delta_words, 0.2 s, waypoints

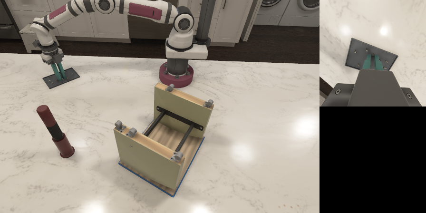R -453 594 751, 0 100 0, -55 0 -83, 11. Camera 610, 3 72 69, 100 -4 0

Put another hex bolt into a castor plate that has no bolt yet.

R right 0 close 11
